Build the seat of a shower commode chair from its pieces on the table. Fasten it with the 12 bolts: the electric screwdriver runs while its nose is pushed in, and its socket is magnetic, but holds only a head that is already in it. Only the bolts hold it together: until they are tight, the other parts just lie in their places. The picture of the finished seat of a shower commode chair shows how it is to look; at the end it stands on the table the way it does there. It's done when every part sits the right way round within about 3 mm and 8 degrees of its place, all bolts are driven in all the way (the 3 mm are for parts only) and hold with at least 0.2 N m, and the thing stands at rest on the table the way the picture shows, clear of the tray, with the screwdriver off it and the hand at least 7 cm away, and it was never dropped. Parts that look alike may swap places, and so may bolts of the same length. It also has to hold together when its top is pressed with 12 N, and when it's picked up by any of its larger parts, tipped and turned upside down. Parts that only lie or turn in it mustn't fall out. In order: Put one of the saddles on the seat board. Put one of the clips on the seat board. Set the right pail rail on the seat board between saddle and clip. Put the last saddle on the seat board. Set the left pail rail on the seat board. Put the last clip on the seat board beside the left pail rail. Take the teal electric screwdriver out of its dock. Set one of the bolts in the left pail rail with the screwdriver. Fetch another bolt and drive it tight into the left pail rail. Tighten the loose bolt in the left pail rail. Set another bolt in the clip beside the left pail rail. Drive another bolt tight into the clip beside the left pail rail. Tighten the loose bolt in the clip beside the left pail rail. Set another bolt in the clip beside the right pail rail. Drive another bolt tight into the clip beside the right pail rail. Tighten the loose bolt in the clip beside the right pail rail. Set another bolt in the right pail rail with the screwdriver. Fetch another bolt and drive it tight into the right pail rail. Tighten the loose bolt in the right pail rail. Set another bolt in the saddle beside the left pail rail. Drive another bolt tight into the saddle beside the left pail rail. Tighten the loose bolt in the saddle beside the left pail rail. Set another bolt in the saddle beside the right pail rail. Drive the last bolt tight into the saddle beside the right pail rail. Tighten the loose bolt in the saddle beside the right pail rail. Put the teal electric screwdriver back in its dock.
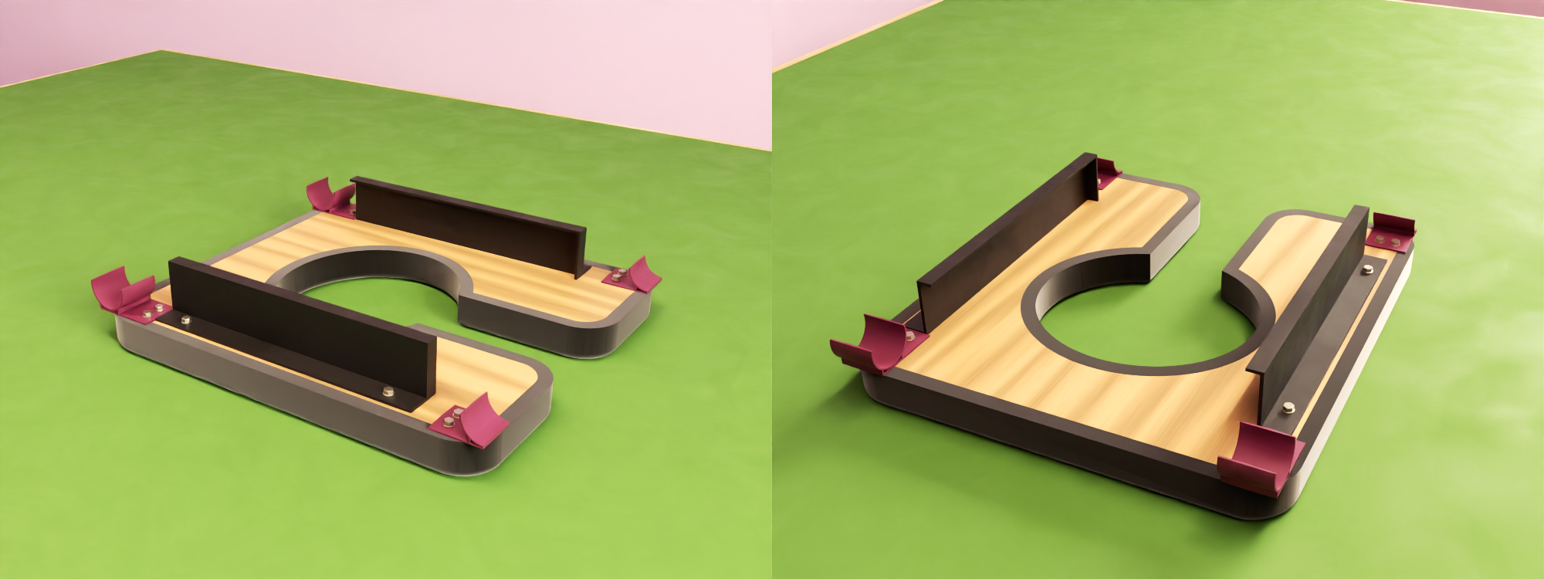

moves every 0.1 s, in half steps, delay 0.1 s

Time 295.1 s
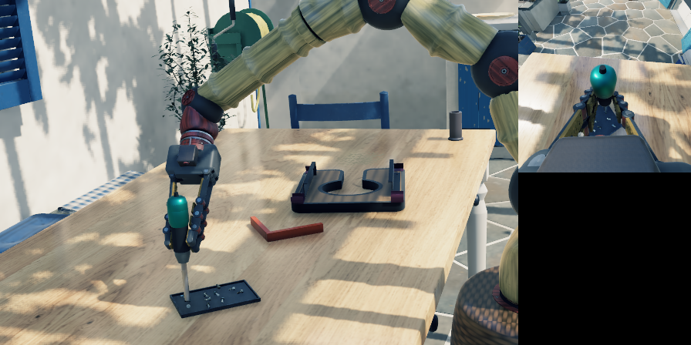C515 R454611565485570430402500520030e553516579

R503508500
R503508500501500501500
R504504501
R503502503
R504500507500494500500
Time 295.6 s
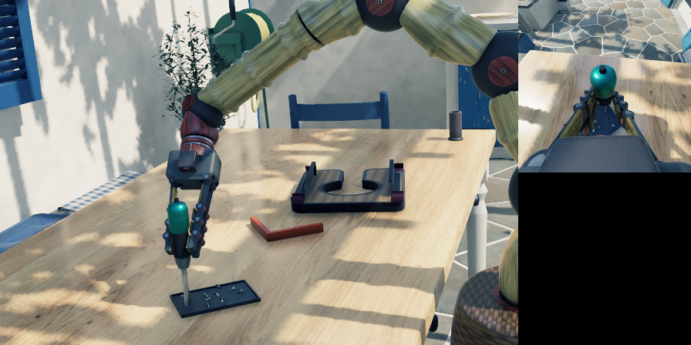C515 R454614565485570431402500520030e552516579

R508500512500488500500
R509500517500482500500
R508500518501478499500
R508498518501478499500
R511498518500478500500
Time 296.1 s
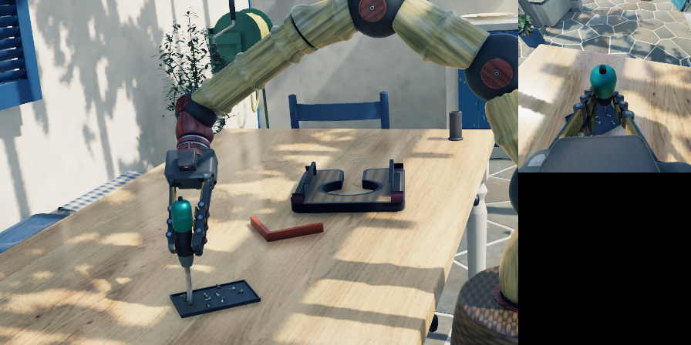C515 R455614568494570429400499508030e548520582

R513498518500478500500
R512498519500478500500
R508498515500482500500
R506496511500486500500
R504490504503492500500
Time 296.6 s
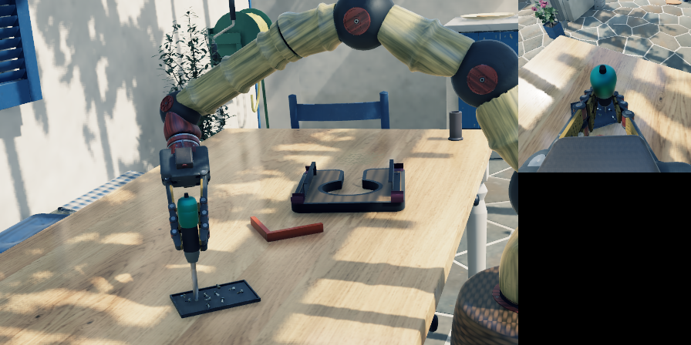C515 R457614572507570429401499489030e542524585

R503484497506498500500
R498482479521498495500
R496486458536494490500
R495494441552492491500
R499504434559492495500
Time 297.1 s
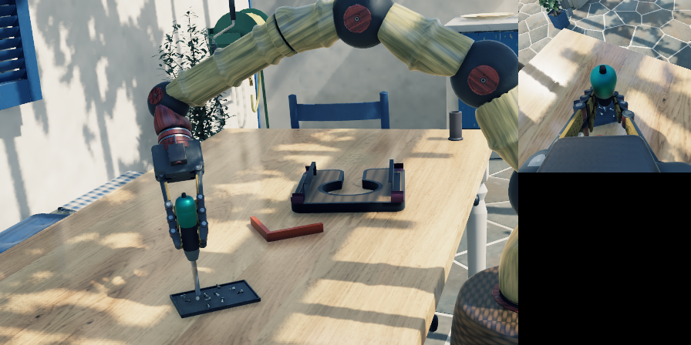C515 R457612569514579440401506484030e542522579

R510512436562490503500
R521516440563486512500
R531522447559482522500
R538524453553480528500
R540526466542480528500
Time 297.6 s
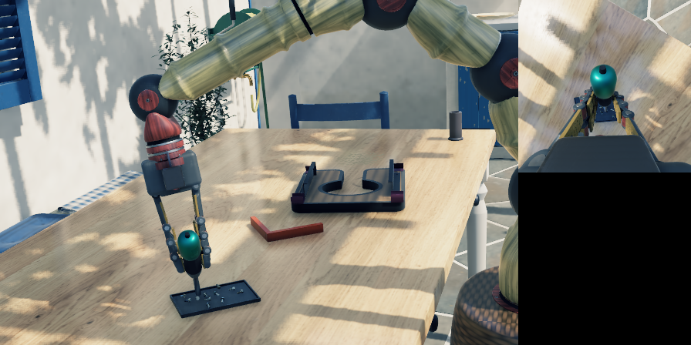C515 R461619551510600498403509477030e555510553

R535522478531482526500
R522512491515490516500
R510500498504496507500
R503496500
hold
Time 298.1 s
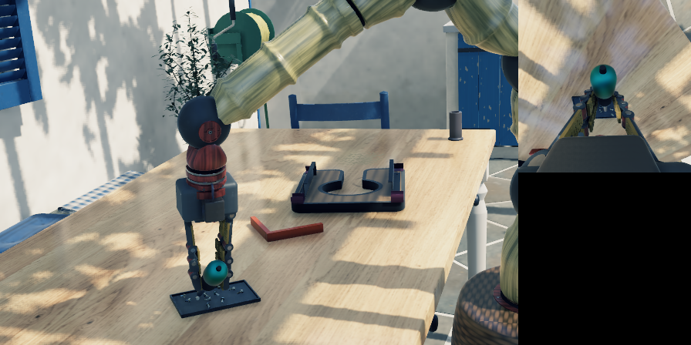C515 R466623547493598517405499468030e564507549

hold
hold
hold
R501494501
hold
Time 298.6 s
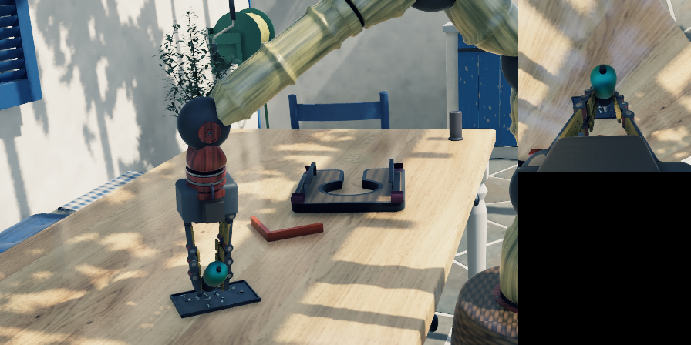C515 R466624547493598517405499468030e564507549

hold
hold
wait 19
R501496501503498494500
R500496503505492486500
R497498503508486477500
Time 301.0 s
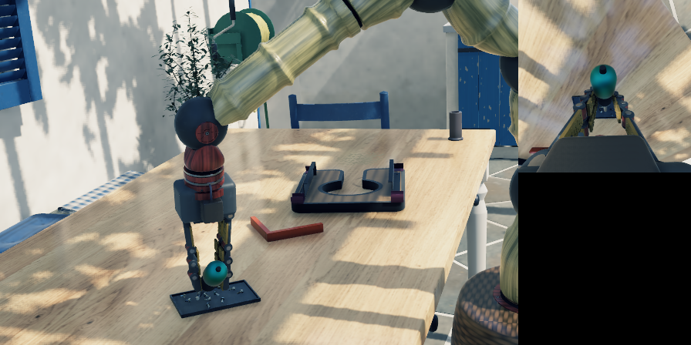C515 R466624547498598519406504466030e561508548

R496498502509484473500
R496498502509482470500
R496498502509482470500
R497498500509482473500
R499500499509480473500
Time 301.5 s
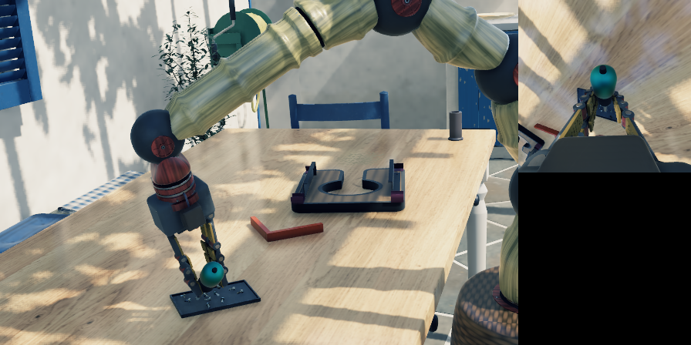C515 R465625547520594528417531453030e547517544

R500500500509480473500
R500502500510480471500
R500502500509482473500
R500500503506484479500
R502498504502488486500
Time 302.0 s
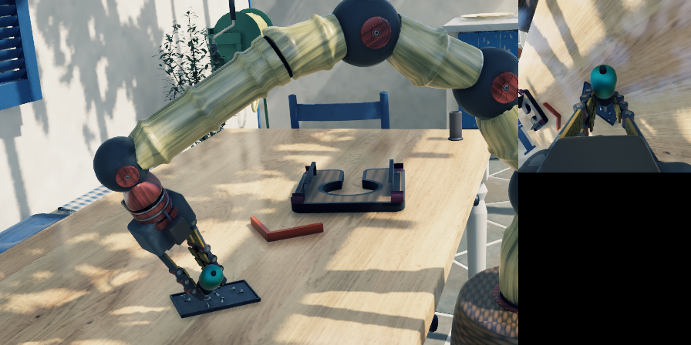C515 R464626547536585540437553443030e535526540

R502496507501494493500
R499494507
R500496508
hold
R502498504
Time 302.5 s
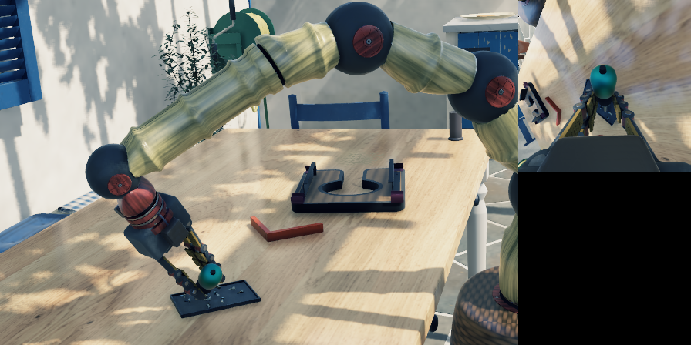C515 R464626549537583541440555442030e534528540

R502498504500502503500
R502500504
R503498506498506511500
R503498506491514524500
R506494508486520533500
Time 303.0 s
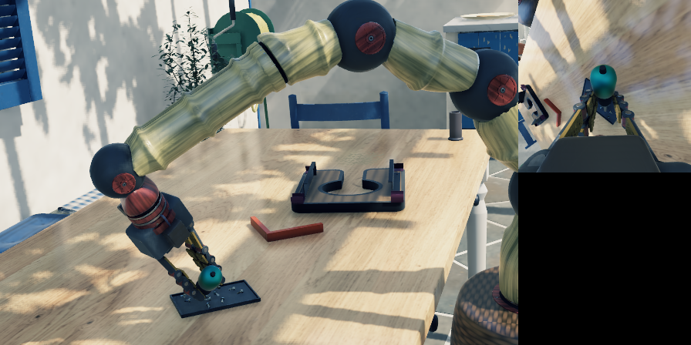C515 R463627549533585540435551444030e535527540

R505494510486522533500
R502494510486524533500
R500496508487524534500
R502494507490518526500
R502494507493510513500
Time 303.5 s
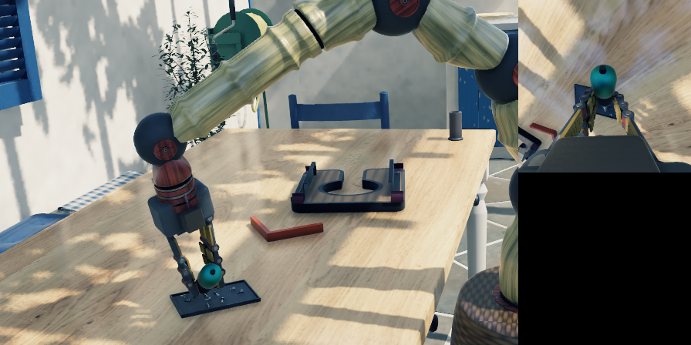C515 R463627552511596525413521456030e549515547

R497496506498498496500
R497496506506486479500
R499498504510478469500
R499498504510476466500
R500498506509478470500
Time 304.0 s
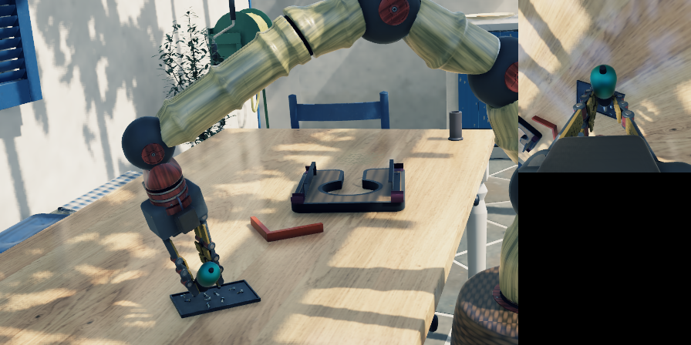C515 R462627553521593530420534450030e545518546

R500498508506482476500
R500496508504488484500
R500496508500494492500
R500496508
R502494507
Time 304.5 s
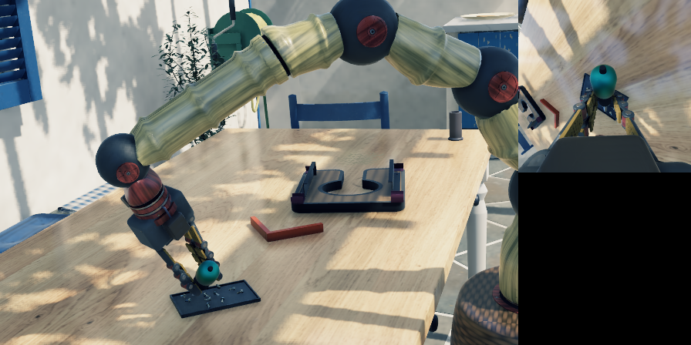C515 R462627555532587538433549444030e536525544

R502492504
R502490504
R502490504
R502490504
hold
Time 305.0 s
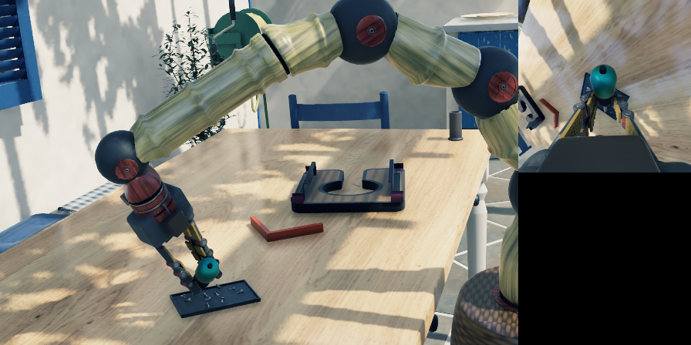C515 R462626555532587536433548443030e536524544

R503492500
R504488496
R507482490501500501500
R511476485
R515474487
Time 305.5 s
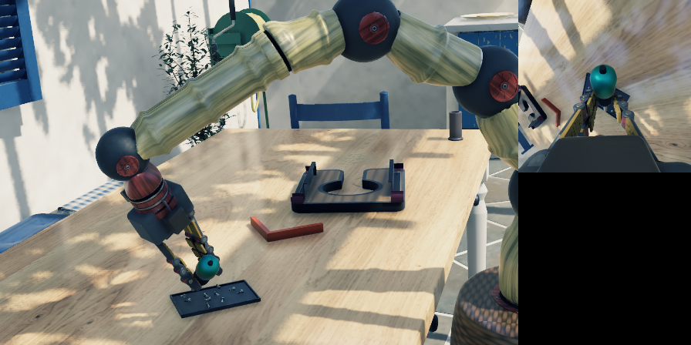C515 R462624554531587538433548444030e537524544

R514480491
R508488497
hold
hold
hold
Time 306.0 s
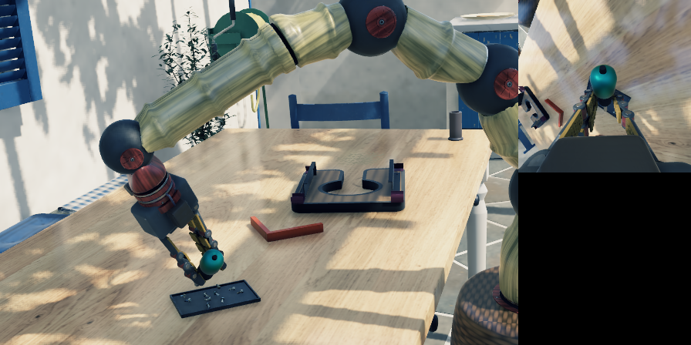C515 R464621552531587538433548444030e539522543

hold
hold
hold
hold
hold
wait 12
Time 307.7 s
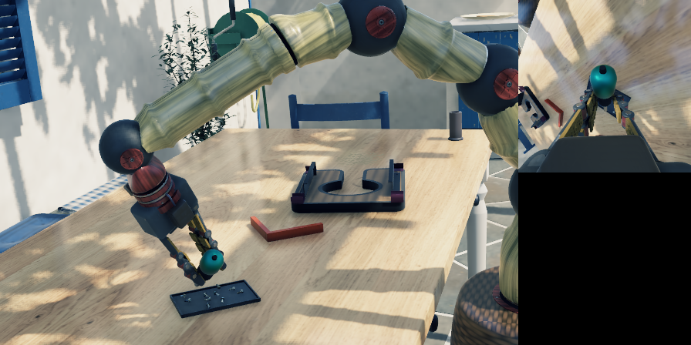C515 R464621552531587538433548444030e539522543

hold
hold
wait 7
R501492501503506503500
R497488503504514507500
R493486510509528514500
